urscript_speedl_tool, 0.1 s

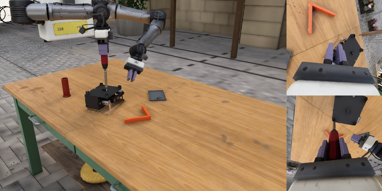R -188 273 1186, 0 100 1, 6 -1 100, 30. L -72 445 1290, -21 69 -69, -89 -43 -15, 11. Base. Camera 1363, -1 39 92, 100 2 0

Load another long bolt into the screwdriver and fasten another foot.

speedl(in_tool([0.001, -0.002, 0.018, 0.00, 0.00, 0.00]), a=5) # right
rq_move(254) # right
speedl(in_tool([-0.020, -0.155, -0.043, 0.50, -0.52, -1.31]), a=5) # left
rq_move(225) # left
set_base([0.000, 0.000, 0.00])
